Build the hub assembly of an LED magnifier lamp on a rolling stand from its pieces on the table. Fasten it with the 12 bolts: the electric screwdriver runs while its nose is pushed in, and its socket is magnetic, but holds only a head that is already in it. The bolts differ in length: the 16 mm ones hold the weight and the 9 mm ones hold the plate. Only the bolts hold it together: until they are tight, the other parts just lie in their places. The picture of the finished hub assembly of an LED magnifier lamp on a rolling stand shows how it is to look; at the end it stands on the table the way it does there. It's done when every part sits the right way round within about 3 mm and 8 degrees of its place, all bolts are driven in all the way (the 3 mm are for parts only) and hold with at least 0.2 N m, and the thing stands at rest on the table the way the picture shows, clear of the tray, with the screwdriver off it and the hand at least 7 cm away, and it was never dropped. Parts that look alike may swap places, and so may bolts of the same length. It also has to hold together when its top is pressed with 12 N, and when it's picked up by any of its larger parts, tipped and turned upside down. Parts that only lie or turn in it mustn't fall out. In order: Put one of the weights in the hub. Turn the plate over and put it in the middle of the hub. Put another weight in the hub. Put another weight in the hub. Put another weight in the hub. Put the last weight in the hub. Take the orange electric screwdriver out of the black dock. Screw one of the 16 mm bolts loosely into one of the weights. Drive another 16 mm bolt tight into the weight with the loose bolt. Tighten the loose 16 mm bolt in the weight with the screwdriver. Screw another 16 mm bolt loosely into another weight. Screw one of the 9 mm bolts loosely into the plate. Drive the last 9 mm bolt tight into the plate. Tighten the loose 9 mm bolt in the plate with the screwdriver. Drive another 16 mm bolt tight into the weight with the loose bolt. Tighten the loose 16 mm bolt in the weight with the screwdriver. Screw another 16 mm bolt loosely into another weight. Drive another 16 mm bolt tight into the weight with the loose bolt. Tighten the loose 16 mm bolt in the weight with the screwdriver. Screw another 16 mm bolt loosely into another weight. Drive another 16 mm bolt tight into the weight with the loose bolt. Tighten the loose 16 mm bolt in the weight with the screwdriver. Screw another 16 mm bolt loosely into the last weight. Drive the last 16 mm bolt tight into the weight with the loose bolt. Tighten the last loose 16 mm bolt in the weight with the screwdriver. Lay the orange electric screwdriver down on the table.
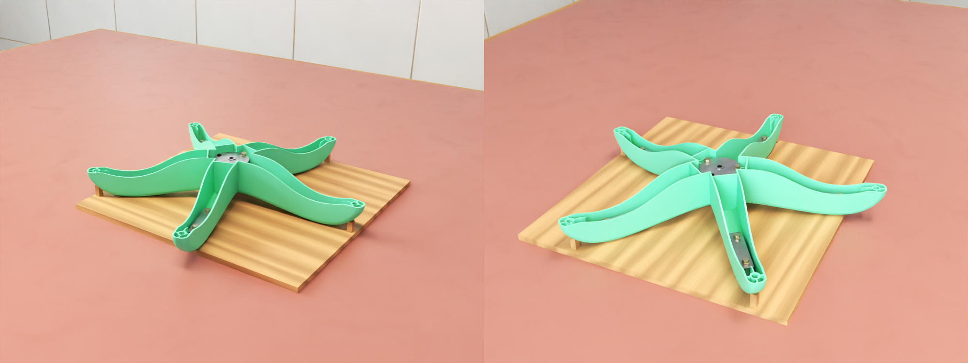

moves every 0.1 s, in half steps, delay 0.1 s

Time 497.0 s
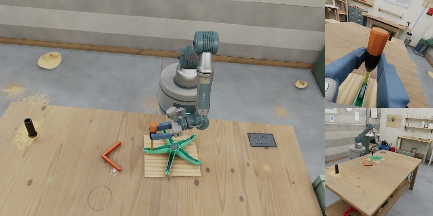C545 R501777492404524488488500599031e560677543

hold
hold
hold
hold
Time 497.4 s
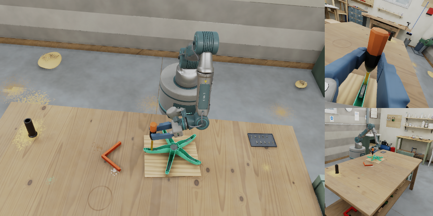C545 R501777492404524488488500599031e560677543

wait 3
R500498502
R502496502
R512496503499500508500
R524498503498500520500
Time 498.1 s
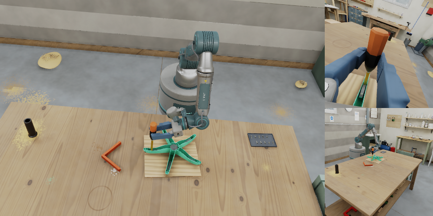C545 R501777492404524488488500599031e560677543

R534500504499500528500
R538500504498500530500
R536502505496498530500
R532504504498498528500
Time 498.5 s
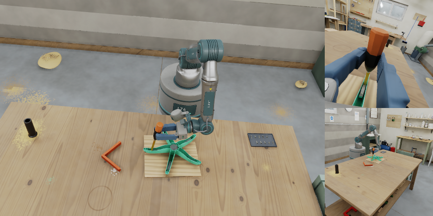C545 R506777492401509488488500599031e566685537

R526504504499500522500
R520504503499500518500
R510500502498500510500
R504494503
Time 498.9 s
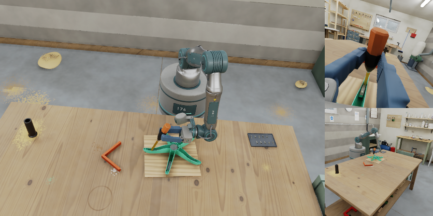C545 R513778493401488488488498599031e571695530

R500486502
R502478502
R504472503
R502470502500500498500
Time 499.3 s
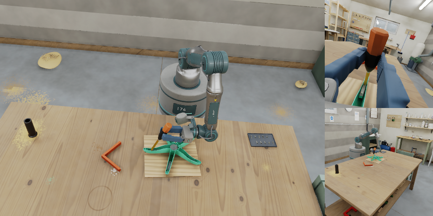C545 R514776493402487488488499599031e572694531

R496472501502496488500
R489476502502490480500
R485480501502488474500
R484486499504488474500
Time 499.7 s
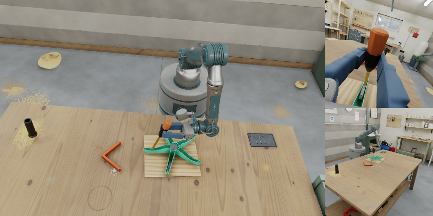C545 R514771492401492486486498599031e571686537

R482490496504488474500
R482496498504488474500
R484502500503488472500
R487504501503490476500
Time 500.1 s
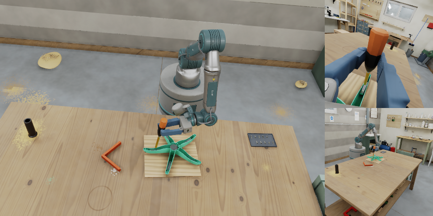C545 R510769492404513476475499597031e566675547

R491502502502494486500
R496498501500498494500
hold
R501496502
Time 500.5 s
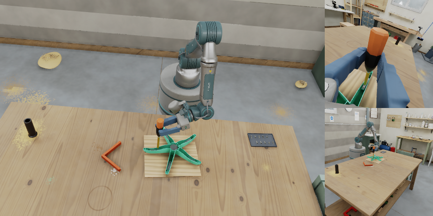C545 R508771492407525471471500596031e563670552

hold
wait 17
R501500502
R501502502
R501504502
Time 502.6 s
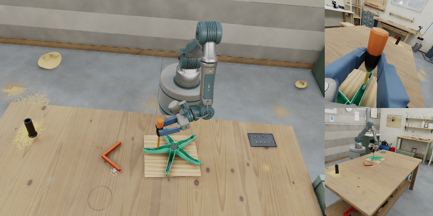C545 R508771492407525472471501596031e563670552

R499506502
R499508502
R499510502
R499508504
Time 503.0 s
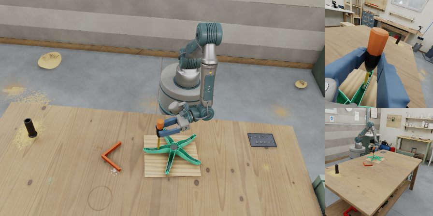C545 R509772492407525472471501596031e563671551

R501506502
R501506502
R501506502
R499504502
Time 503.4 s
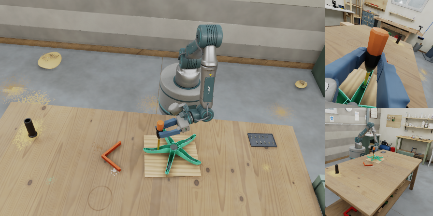C545 R509775492407525472471501596031e564672549

R499500502
R499500502
R499500502500500500500
R498502501
